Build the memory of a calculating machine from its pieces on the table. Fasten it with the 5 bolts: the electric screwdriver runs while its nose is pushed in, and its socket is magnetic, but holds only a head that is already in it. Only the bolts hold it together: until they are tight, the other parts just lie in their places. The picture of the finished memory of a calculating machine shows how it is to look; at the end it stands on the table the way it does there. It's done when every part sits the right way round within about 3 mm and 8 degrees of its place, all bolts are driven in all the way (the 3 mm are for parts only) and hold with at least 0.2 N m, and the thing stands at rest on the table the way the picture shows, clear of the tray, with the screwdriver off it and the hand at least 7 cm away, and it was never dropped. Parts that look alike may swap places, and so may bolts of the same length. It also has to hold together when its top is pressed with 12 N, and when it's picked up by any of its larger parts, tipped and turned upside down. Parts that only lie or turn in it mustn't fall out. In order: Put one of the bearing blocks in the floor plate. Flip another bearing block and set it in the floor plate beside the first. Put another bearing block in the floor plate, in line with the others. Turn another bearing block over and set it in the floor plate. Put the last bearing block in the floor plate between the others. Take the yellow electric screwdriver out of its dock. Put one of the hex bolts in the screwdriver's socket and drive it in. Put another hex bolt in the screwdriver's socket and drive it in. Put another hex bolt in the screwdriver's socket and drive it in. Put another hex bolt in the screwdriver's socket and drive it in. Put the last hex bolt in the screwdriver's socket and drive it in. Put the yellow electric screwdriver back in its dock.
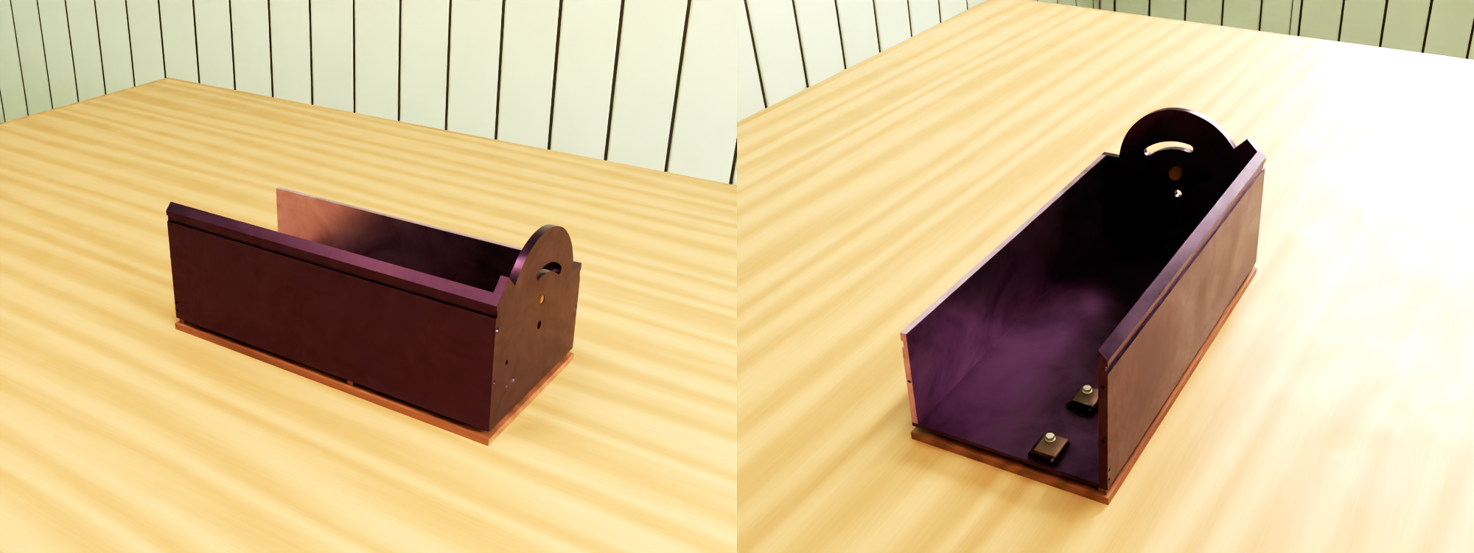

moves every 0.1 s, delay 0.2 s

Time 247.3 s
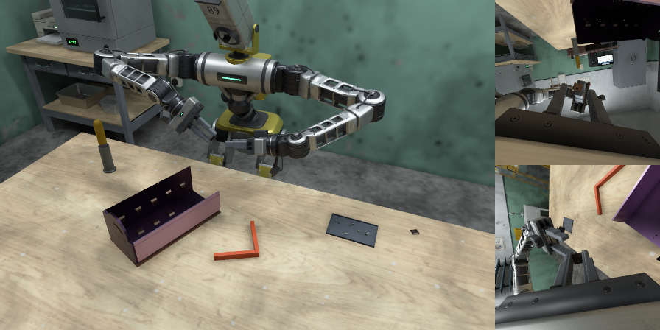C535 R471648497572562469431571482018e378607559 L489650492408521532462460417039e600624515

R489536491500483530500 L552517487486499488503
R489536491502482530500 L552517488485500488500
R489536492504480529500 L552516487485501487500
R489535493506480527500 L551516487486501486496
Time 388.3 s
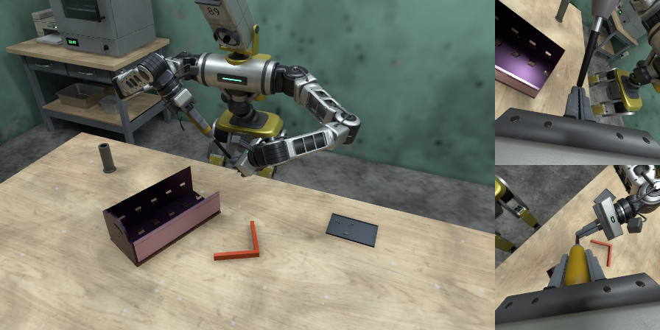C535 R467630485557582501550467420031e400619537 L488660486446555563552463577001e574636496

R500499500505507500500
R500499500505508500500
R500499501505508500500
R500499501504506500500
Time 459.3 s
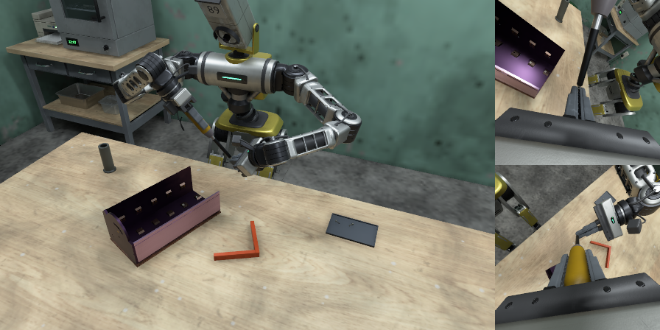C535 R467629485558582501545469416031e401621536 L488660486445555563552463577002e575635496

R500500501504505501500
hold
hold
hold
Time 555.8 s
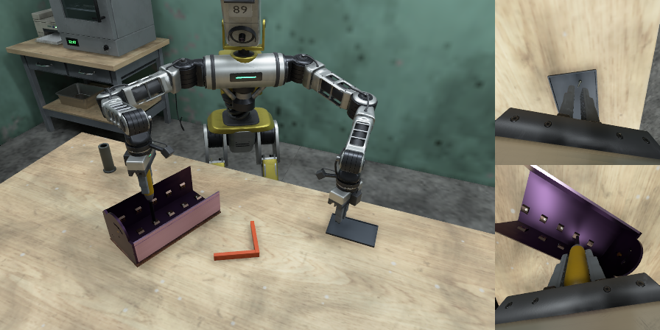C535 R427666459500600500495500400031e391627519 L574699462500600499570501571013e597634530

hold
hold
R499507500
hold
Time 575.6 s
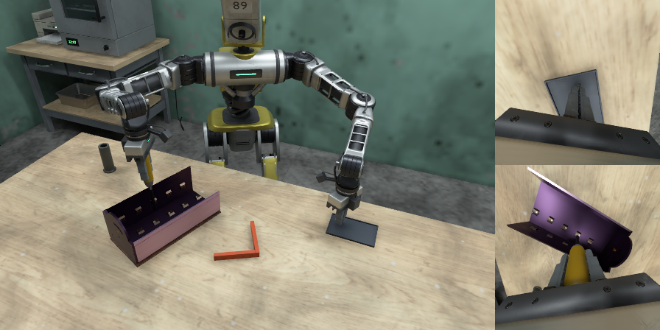C535 R430654460504600502495502400031e392620518 L572700462498600501575501567002e596633529

R522487509504500493500 L473474511507489511500e503497500
R525484510504500492500e504489497 L467471514508486513500
R529484511505500491500 L460475518510484515500e502502501
R532478511505500490500e508491494 L453473518511483516500
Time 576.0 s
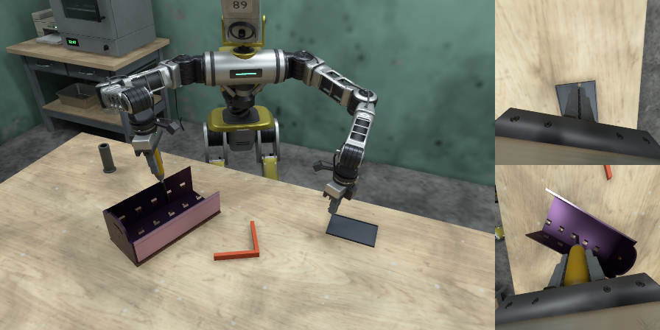C535 R439649464513599507495508400031e394618517 L562689467483598508563504578002e596631530

R532480512506500490500 L451477519514483516500e498507499
R533478512505500489500e509494494 L450473517515483516500
R532479513505500490500 L452475518516484515500
R532476513505500490500 L453473517516484515500
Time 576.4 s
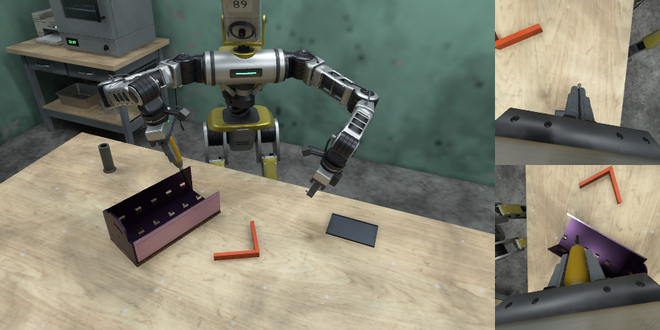C535 R451641468526596514497515401031e398616514 L544680474461591517543501590002e596632529

R531479512505500490500 L453475517518485515500
R530481511505500490500 L454475515518486514500
R526484510505500492500 L456477515517488512500
R523488510504500493500 L459480515515490511500
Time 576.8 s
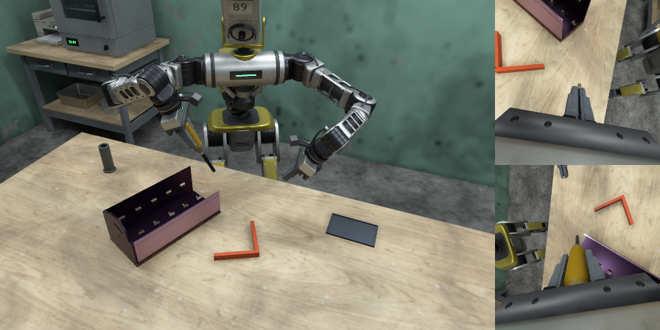C535 R465632473540590520500522402031e402614511 L524668481438574527523485596002e594635528

R520491508503500494500 L463485514513492509500
R517493507502500495500 L467489511510494507500
R514496506502500496500 L474495508506496504500
R510498505 L481499505503498502500
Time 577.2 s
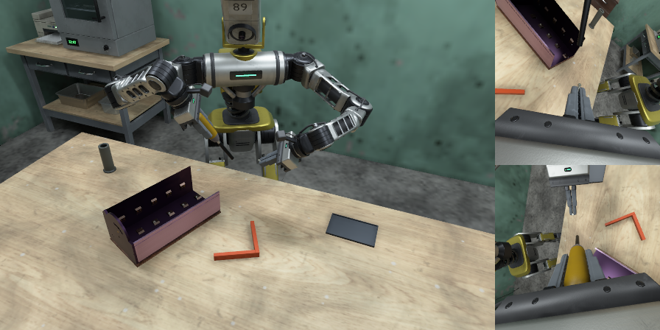C535 R475627477548584525502527404031e404614510 L507660487425558531513467593002e591638527

R506500503 L489501504
R503500502500500499500 L494502503
hold
L499501500
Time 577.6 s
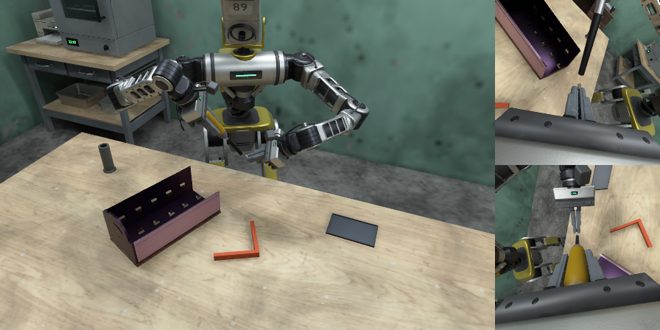C535 R479627479550582526503529404031e405615509 L500660490423555532512463592002e589640526

hold
hold
hold
hold
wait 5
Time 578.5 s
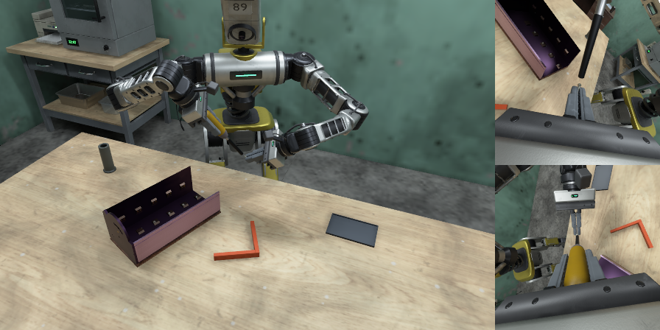C535 R479627479551582526503529404031e405615509 L499660490423555532512463592002e589640526

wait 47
R501500500
R502501501
R503502501
R503503501
R504503501
R503503502
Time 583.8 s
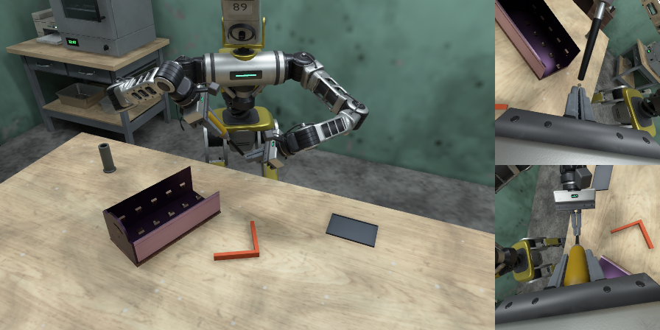C535 R480628479551582526503529404031e405616509 L499660490423555532512463592002e589640526

R502502502
R501502501
R502501501
R502501501
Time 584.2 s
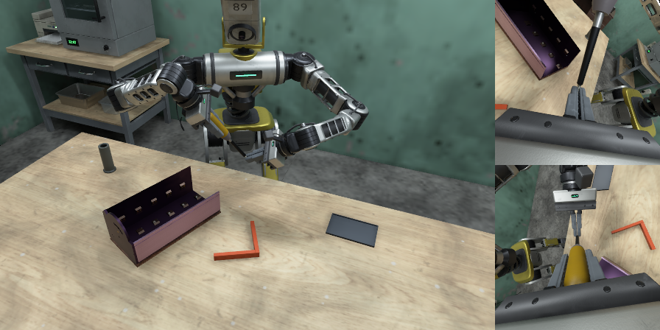C535 R481629480551582526503529404031e405616509 L499660490423555532512463592002e589640526

R502500501499499499500 L500499500
R501501500498496498500
R500501500496493497500
R499501500494489496500
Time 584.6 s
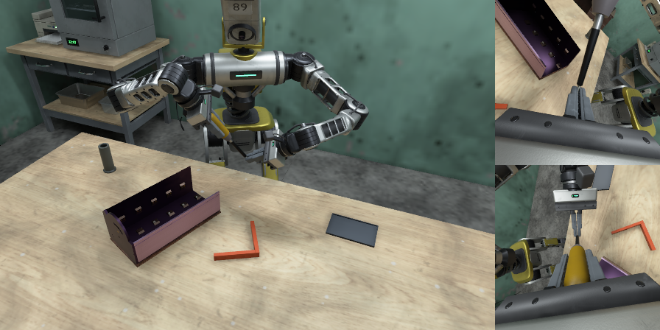C535 R481630480551582526507527404031e405617509 L500660490423555532512463592002e589640526

R499501501492487495500
R500500502491486495500
R502500502491485496500
R502500501491483495500
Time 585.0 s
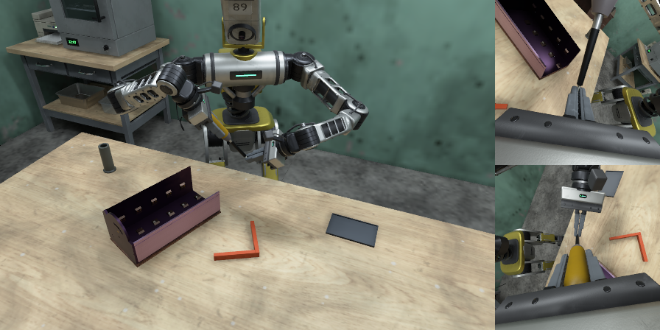C535 R481630480551582526523515404031e405618509 L500660490423555532512463592002e589640526

R502500500491483495500
R501500500490483494500
R501501500490483494500
R500501500491484494500
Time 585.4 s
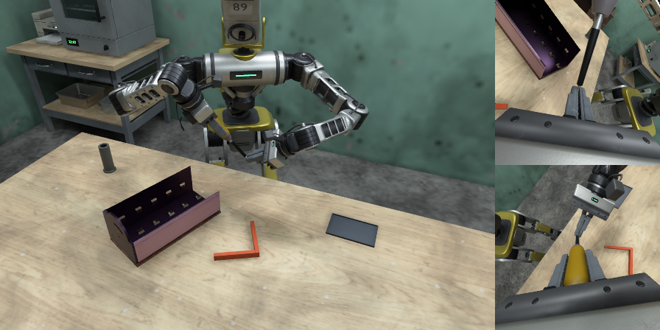C535 R481630480551582526549497413031e407619508 L500660490423555532512463592002e589640526

R500501501491484495500
R500500501490484495500
R501500501490483495500
R501500501490483495500e501500500
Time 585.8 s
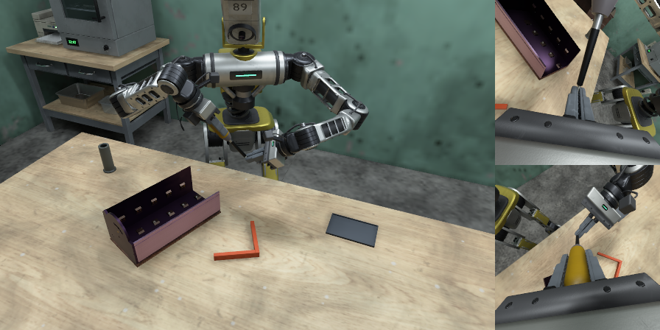C535 R481630480551582526565483426031e407620508 L500660490423555532512463592002e589640526

R500500500491484495500
R500500500491485495500
R500501500494488496500
R500499500498496499500
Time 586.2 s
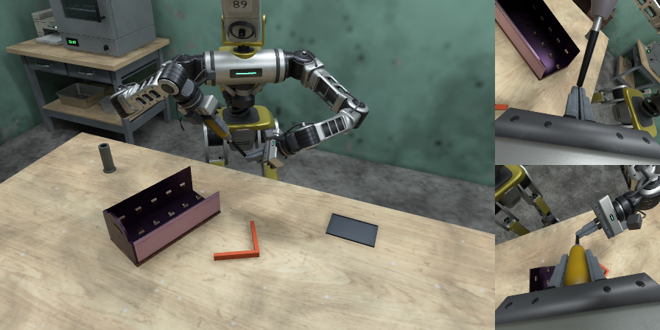C535 R481630480551582526579468447031e407621508 L499660490423555532512463592001e589639526

R500499500502503501500
R500499500504507502500
R500500500505508503500
R500499501505508503500
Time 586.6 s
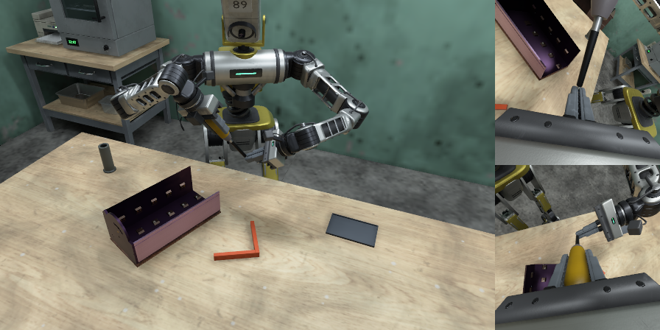C535 R481630480551582526578469445031e408621508 L499660490423555532512463592002e589639526

R500499501504507502500
hold
R500500500
R500500500501500500500
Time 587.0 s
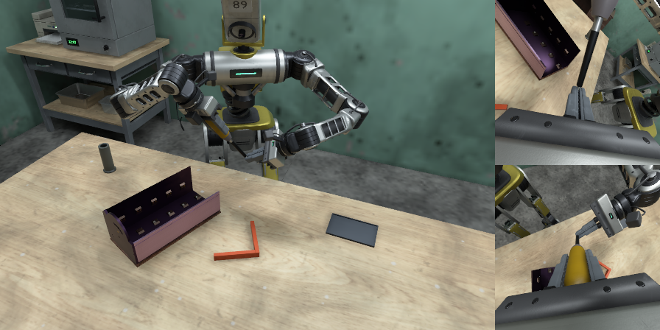C535 R481630480551582526574474438031e407621508 L499660490423555532512463592001e589639526

hold
R500499500
hold
hold
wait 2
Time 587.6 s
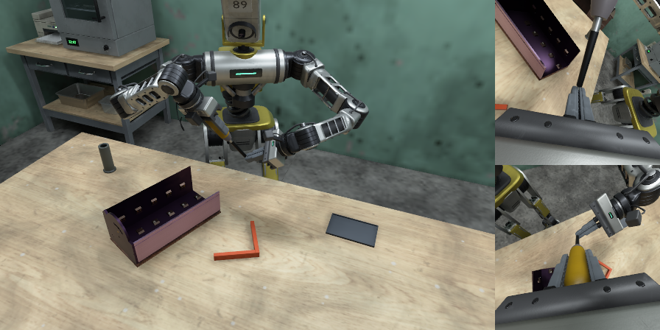C535 R481630480551582526574474438031e407621508 L499660490423555532512463592001e589639526

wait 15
L500501500500500500514
L500501500500500500512
hold
hold
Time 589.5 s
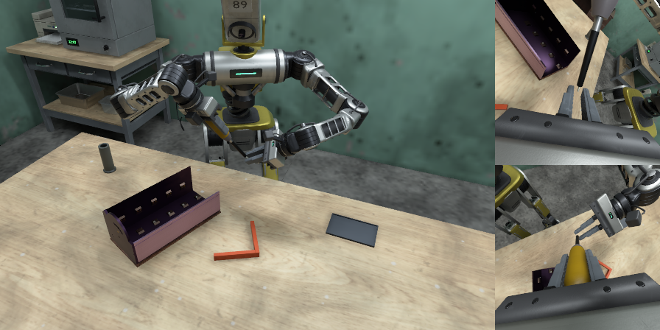C535 R481630480551582526574474438031e407621508 L500660490423555532512463592013e589639526

hold
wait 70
R499497500 L503498500
R496495498 L506497499
R491494495500502502500 L512496499499500499500
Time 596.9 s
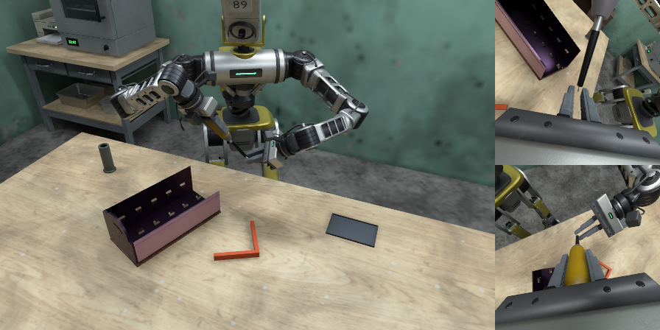C535 R481630480551582526574474438031e407621508 L500660490423555532512463592013e589639527

R486495492501504504500 L518496499499500497500
R479497489501507506500e492487505 L527495501498500494500
R472501486502510508500 L535496503496500491500
R464506483502513511500e485484509 L544497507495500487500
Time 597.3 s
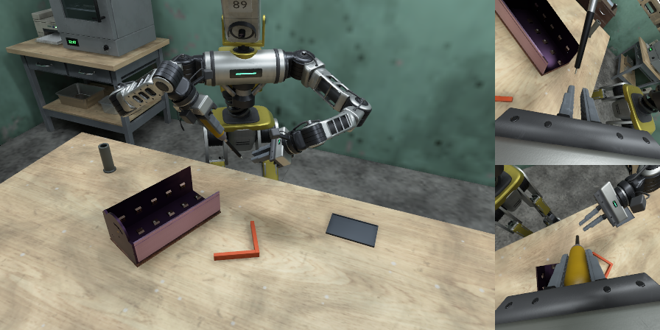C535 R475628476548584525572479433031e406617508 L508658489425559531510464593013e593636528

R458513480502516514500 L550499510494500484500
R453517478501519515500e485490510 L554501512493500482500
R451521477501520515500 L555503513492501480500
R451520476500521515500 L555502512492501479500
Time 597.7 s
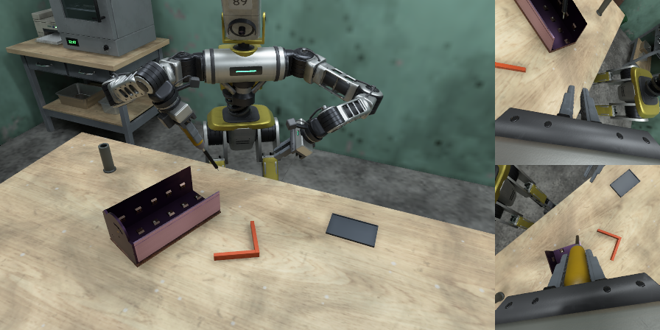C535 R455634467534593516554495416031e400612512 L531658493443579523502473596013e604628536

R453519476500521515500 L556501512492500479500
R453519477499521515500 L558502513492500479500
R453520477498521514500 L558501514492500479500
R456521478497520512500 L554499513493500480500
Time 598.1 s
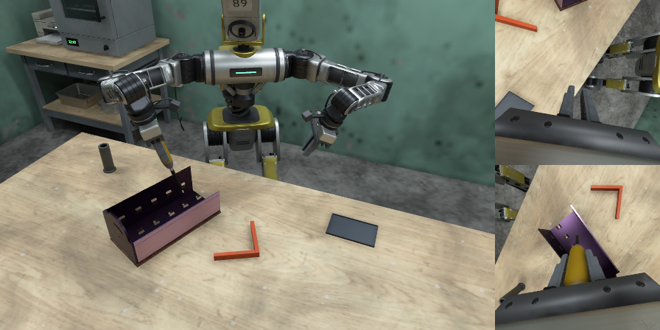C535 R437642459519598509529503405031e397612515 L552659498466593513496485599013e614622547

R461523480496518511500 L549498511493500482500
R470524483496515509500 L540499509495501485500
R478524487497511507500 L532499507496501488500
R486521492499507504500 L522500504497500492500
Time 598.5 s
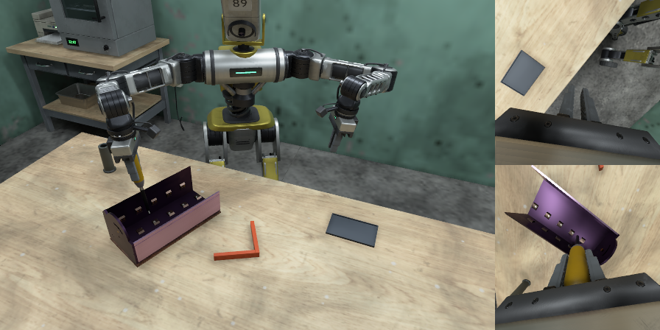C535 R420652450504600502503501400031e395614516 L573658502491600503494496600013e620619558

R493517497499504502500 L513500502498500495500
R498513500 L506500501
R500508501 L501500500500500499500
R501503500
